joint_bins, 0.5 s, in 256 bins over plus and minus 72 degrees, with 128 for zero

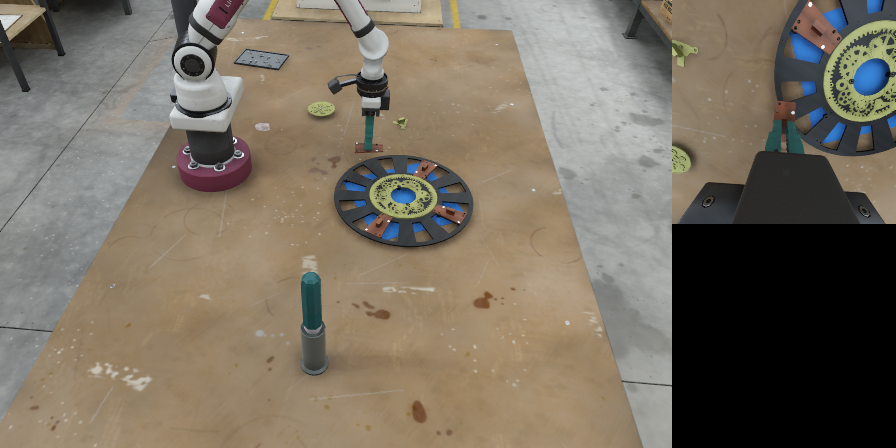R joints -10 33 115 -8 37 -5, 358 64 819, 0 1 -100, 6 -100 -1, 7. Camera 385 -996 1563, -7 72 -69, 100 10 0

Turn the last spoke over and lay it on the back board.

147 129 136 130 118 159 0
